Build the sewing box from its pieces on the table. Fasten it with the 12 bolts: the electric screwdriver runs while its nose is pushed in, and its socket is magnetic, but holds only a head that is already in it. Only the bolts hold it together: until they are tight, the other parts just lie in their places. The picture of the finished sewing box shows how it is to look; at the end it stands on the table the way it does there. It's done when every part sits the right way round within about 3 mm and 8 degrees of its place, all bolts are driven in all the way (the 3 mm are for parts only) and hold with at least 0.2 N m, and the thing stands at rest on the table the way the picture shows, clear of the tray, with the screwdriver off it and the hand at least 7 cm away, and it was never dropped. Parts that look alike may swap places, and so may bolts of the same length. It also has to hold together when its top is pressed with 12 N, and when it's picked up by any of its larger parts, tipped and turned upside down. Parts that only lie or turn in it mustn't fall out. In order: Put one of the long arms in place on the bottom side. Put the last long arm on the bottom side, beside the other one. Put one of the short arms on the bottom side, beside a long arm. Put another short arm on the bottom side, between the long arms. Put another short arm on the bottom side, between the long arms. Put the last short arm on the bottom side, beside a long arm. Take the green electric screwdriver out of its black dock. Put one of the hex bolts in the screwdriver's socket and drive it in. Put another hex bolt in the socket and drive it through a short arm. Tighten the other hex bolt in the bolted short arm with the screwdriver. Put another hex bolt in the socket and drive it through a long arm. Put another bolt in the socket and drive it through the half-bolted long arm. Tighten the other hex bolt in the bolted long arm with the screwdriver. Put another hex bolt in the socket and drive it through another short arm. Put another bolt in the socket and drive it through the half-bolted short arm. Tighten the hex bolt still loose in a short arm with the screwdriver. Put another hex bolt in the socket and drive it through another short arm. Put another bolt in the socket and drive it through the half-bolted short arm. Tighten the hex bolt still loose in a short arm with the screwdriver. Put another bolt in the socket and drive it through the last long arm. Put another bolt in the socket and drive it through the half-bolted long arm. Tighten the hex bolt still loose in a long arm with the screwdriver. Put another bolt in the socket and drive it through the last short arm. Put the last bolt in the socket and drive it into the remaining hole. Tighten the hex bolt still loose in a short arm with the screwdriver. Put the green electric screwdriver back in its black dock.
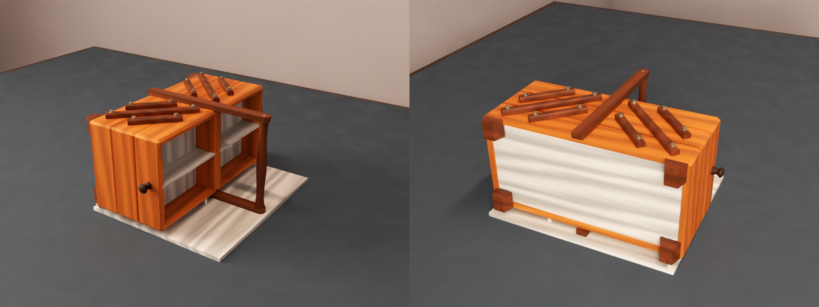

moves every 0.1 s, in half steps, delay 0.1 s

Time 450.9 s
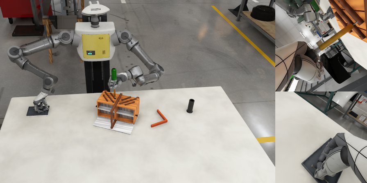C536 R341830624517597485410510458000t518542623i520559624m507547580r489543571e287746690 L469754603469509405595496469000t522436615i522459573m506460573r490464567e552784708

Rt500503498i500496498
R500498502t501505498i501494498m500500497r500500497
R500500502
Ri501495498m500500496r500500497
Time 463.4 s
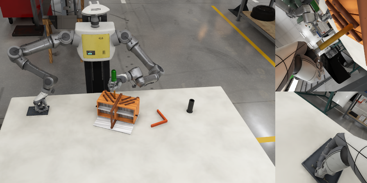C536 R341830624517597485410510458000t519544622i520556624m507547574r489544567e287746690 L469757603469508405595496469000t522436615i522459573m505460573r490464567e551786709

R500496504t499503499 L502492502i501492487
R504488502500498498500t499503499 L502488502m500491488
R510480497498498496500t499503499 L500482504
R529474488495496488500t499503499 L500478502
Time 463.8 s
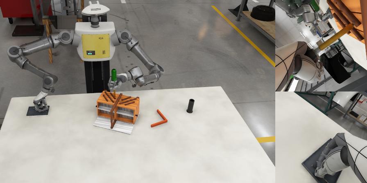C536 R343827624520597485410512457000t519544623i520556624m507547574r489544567e287745690 L469754603469508405595496469000t522436615i522459573m506461573r490464567e552784708

R549468479491490479500t499503499 L500478500504500500500
R564466470490486473500t499503499 L491478485510496503500
R574470469488486469500t499503498 L480478467516490503500
R580474465488486465500t499503498 L466482444526486506500r500489492
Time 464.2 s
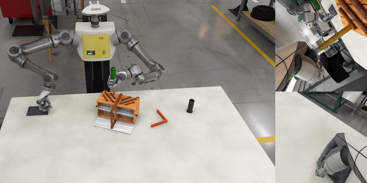C536 R359821616541589481419526447000t519544622i520556624m507547574r489544567e287746689 L466751597474516405596501474000t522436615i522459573m506461573r490464567e552778702

R581476461488484465500t499503498e513514483 L455488427534482508500
R579476461490484465500t499503499 L453498421537478510500
R580476465490484463500t499503499 L455508423537476512500m501491488
R580474465490486463500t499503499 L457516425535478514500e434472436
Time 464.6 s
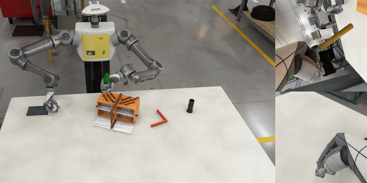C536 R379815608565574482435541437000t519544622i520556624m507547574r489544567e290749686 L457754579486539409599514491000t522436615i522459573m506460573r491464567e544764686

R581474463492486463500t499503499 L455522427533478516500
R579476463494484464500t499503499 L457526427533478516500
R579476461494484464500t499503499e530528472 L461526423533478516500r498489491
R577476463494486466500t499503499 L463526423531478518500m500491488
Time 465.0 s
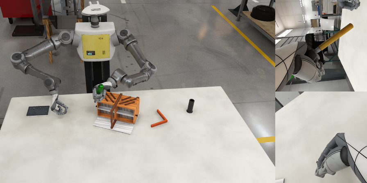C536 R396810600582556487453553430000t519544622i520556624m507547574r489544567e295755681 L450761564493557418596525509000t522436615i522459573m506460573r490464567e527759674

R572474465496488468500t499503499 L461524423529476520500
R554480475498492476500t499503499 L461524427527478520500
R531488488499496486500t499503499 L462520433523480520500
R512494497498498494500t499503499 L473514456515484515500
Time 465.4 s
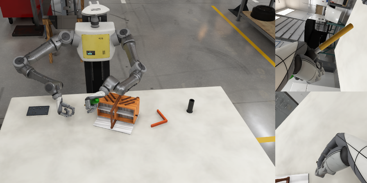C536 R409806594591541493467559426000t519545622i520556624m507547574r489544567e301760676 L442769548495572431588536530000t522436615i522459573m506461573r490464567e506755665

Rt499502499 L485506481507490509500m499491488
Rt499502499 L496500496
Rt499502499
R502498502t499503499 L502498504500500500500
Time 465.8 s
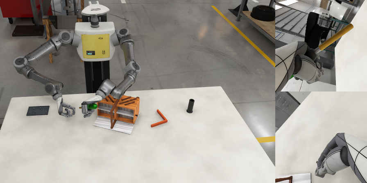C536 R409805594591540493468559426000t519545622i520556624m507547574r489544567e301760676 L440770545495574433586538535000t522436615i522459573m506461573r490464567e501753663

Rt499503499
Rt499503499 Lm500491488
Rt499502499
Rt499502499
Rt499502499
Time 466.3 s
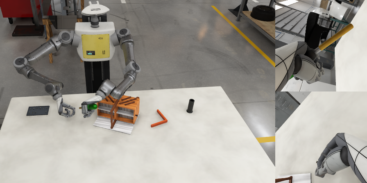C536 R409805594591540492468559426000t519545622i520556624m507547574r489544567e301760676 L439771545495574433586538535000t522436615i522459573m506461573r490464567e501754663

Rt499502499
Rt499503499 L502494504
Rt499503499
Rt499503499
Rt499502499
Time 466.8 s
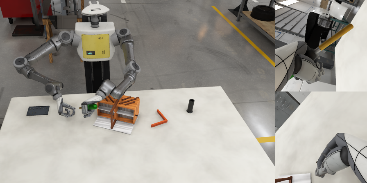C536 R409805594591540492468559426000t519545623i520556624m507547574r489544567e301760676 L439770545495574433586538535000t522436615i522459573m506461573r490464567e501753663

Rt499502499
Rt499502499
Rt499502499 Lm501491488
Rt499502499
Rt499503499
Rt499503499 Li500492488
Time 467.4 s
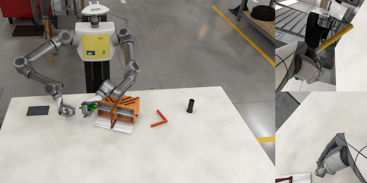C536 R409805594591540492468559426000t519545622i520556624m507547574r489544567e301760676 L439770545495574433586538535000t522436615i522459573m506461573r490464567e501753663

Rt499503499 Lm500491488
Rt499502499
Rt499502499 L502496506
R504494500t499502499 L499500508
R506486496t499502499 L497504512
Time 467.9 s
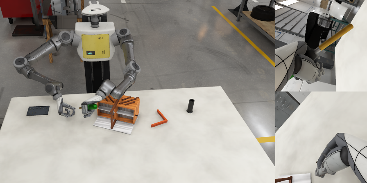C536 R409805594591540492468559426000t519545622i520556624m507547574r489544567e301760676 L439771545495574433586538535000t522436615i521459573m506460573r490464567e501754663

R513474489t499502499 L493514518
R519462481t499502499 L491524521r499489492
R521458479500500502500t499503499e520472469 L486530525
R521458481t499503499 L486532527
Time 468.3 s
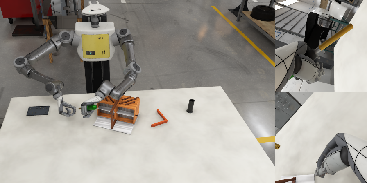C536 R413798590591540493468559426000t519545622i520556624m507547574r489544567e304756672 L437777549495574433586538535000t522436615i521459573m506460573r490464567e503758665

R515468487t499503499 L486530525
R511478493t499502499 L486530523
R506488498t499502499 L489520519i501492487m499491488
R502494500t499502499 L493508514
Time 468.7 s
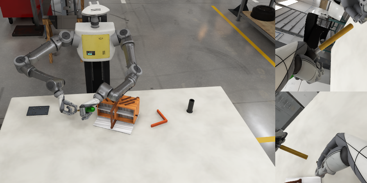C536 R415794587591541492468559426000t519545622i520556624m507547574r489544567e306753669 L434783553495574433586538535000t522436615i521459573m506460573r490464567e505762666

Rt499502499 L497502510r499490491
Rt499502499 L502498506
R502496504t499502499 Lm500491488
Rt499503499
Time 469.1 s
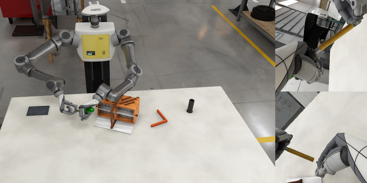C536 R415794587591541492468559426000t519544622i520556624m507547574r489544567e306753669 L433784553495574433586538535000t522436615i522459573m506461573r490464567e505762667

Rt499503499
Rt499503499
Rt499502499
Rt499502499
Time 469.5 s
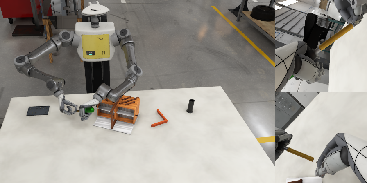C536 R415794587591541492468559426000t519545622i520556624m507547574r489544567e306753669 L433784553495574433586538535000t522436615i522459573m506461573r490464567e505762667

Rt499502499
Rt499502499
Rt499502499
Rt499503499
Rt499503499
Rt499503499
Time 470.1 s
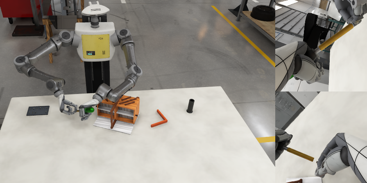C536 R415794587591541492468559426000t519545622i520556624m507547574r489544567e306753669 L433784553495574433586538535000t522436615i522459573m506461573r490464567e505762666

Rt499502499
Rt499502499 Lm501491488
Rt499502499
Rt499502499 Li501492488
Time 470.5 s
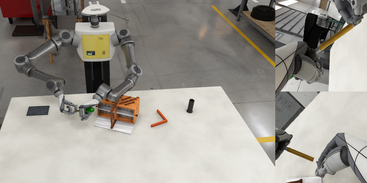C536 R415794587591541492468559426000t519544622i520556624m507547574r489544567e306753669 L433784553495574433586538535000t522436615i522459573m506461573r490464567e505762666

Rt499502499
Rt499502499
Rt499503499 Lm500491488
R502498502498504502500t499503499 Lr499489492
R504494502493514508500t499503499
R506492502489524513500t499502499
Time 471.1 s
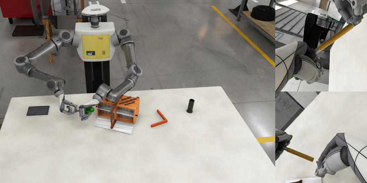C536 R415794587589543488463556426000t519545622i520556624m507547574r489544567e306755669 L433784553495574433586538535000t522436615i522459573m506460573r490464567e505762666

R506492502487528515500t499502499
R508494505487530515500t499502499
R508494507485530513500t499502499e537548488 Lm499491488
R508494507487524511500t499502499e537552492
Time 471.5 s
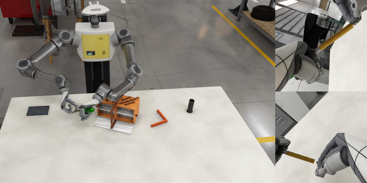C536 R414793586578550463440543432000t519545622i520556624m507547574r489544567e312763667 L433784553495574433586538535000t522436615i522459573m506460573r490464567e505762667

R504496504492514505500t499502499
Rt499502499
Rt499502499
Rt499502499
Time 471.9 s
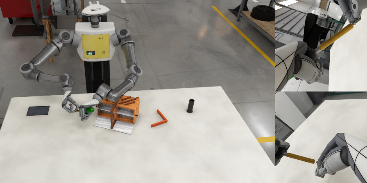C536 R414793585576551458437540434000t519544622i520556624m507547574r489544567e314767667 L433784553495574433586538535000t522436615i522459573m506460573r490464567e505762667

Rt499502499
Rt499502499 Lm500491488
Rt499502499
Rt499502499 Lr499490491
Rt499503499
Rt499503499
Rt499502499
Rt499502499
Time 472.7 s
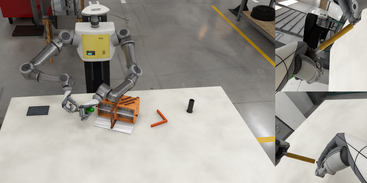C536 R414793585576551458437540434000t519545622i520556624m507547574r489544567e314767667 L433784553495574433586538535000t522436615i522459573m506461573r490464567e505762667

Rt499502499 Li500492487
Rt499502499
Rt499502499
Rt499502499
Rt499502499
Rt499502499
Rt499503499
Rt499503499 Lm501491488
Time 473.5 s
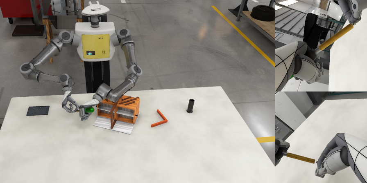C536 R414793585576551458437540434000t519545622i520556624m507547574r489544567e314767667 L433784553495574433586538535000t522436615i521459573m506461573r490464567e505762667

Rt499502499
R504496502t499502499e508510499
Rt499502499e512516499
R504496500t499502499e512518501
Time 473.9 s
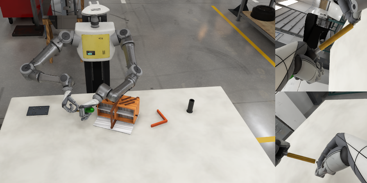C536 R415793585576551459437540434000t519545622i520556624m507547574r489544567e315768667 L433784553495574433586538535000t522436615i521459573m506461573r490464567e505762667

Rt499502499e512520501
R504496500500500500500t499502499e512520501 Lm500491489
Rt499502499e514520501
Rt499503499e512518501
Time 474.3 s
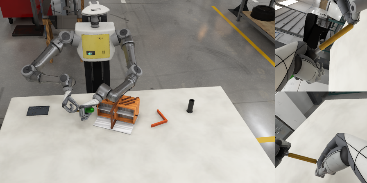C536 R415793585576551459437540434000t519544622i520556624m507547574r489544567e317772668 L433784553495574433586538535000t522436615i521459573m506460573r490464567e505762667

R504496502498502502500t499503499
R506496504493506508500t499502499e520516495 Li501492488
R504496504493508508500t499502499
R502498502502498496500t499502499 Lm499491488
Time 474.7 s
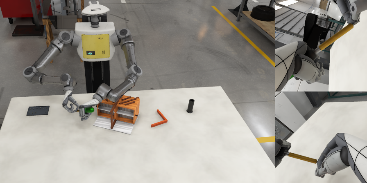C536 R415792585573552455434537435000t519544622i520556624m507547574r489544567e320775667 L433784553495574433586538535000t522436615i522459573m506460573r490464567e505762667

R500498500511488489500t499502499
R500496502511486487500t499502499 Lr498489492
R500496504507492492500t499503499
R502498504500500500500t499503499
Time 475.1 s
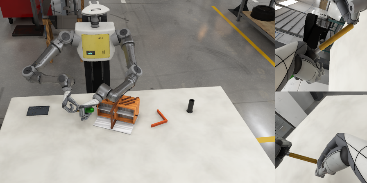C536 R415792585579549464441545433000t519544622i520556624m507547574r489544567e317774669 L433784553495574433586538535000t522436615i522459573m505460573r489464567e505762667

R504496504496506506500t499503499
R504498502493506508500t499502499
R502498502496504506500t499502499 Lm500491488
Rt499502499 L500496504500498500500r499490491
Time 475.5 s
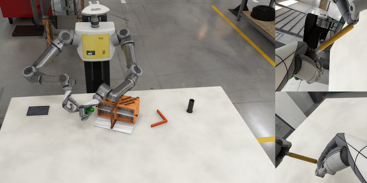C536 R415792585576551460437541433000t519544622i520556624m507547574r489544567e318775668 L433784553495574433586538535000t522436615i522459573m505460573r489464567e505762667

R500498500498502500500t499502499
Rt499502499
R500496500t499502499
R500496502t499503499 Lm501491488r500489492
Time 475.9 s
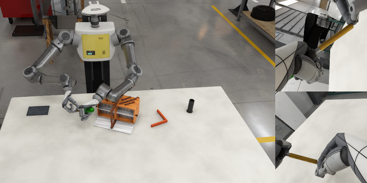C536 R415792584576550459437540434000t519544622i520556624m507547574r489544567e318775668 L433784553495574433586538535000t522436615i522459573m506460573r490464567e505762667

R500496504500500502500t499503499
R502496506496504506500t499503499
R504494506493508508500t499503499
R506496506489512511500t499502499
